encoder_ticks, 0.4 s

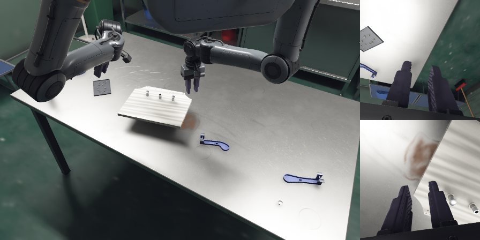R joints -7 4 -30 93 -1 -85 28, 328 -74 200, 0 0 -100, -7 100 0, 27. L joints -4 36 -38 115 44 -89 51, 386 305 318, 27 32 -91, -76 65 0, 27. Torso joints 731. Base. Camera -586 241 900, 71 -20 -68, -27 -96 1
1963,2099,1703,3108,2033,1084,2367,27,1998,2457,1619,3355,2548,1030,2625,27,731,0,0,2048

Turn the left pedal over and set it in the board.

1964,2097,1704,3107,2032,1085,2366,27,2001,2459,1616,3353,2547,1029,2627,27,731,-36,-53,2152
